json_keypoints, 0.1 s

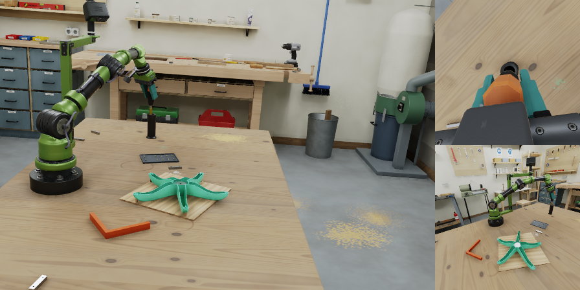R 217 619 206, 24 34 -91, 82 -57 1, 36. Camera 527 -1404 626, 1 95 -30, 100 2 7
{"arm": {"points": [187.6, 578.0, 314.4, 194.0, 635.1, 205.4, 239.9, 603.3, 205.7]}}

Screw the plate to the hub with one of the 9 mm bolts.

{"arm": {"points": [181.3, 570.0, 327.3, 189.5, 623.8, 217.7, 228.9, 596.5, 217.7]}}
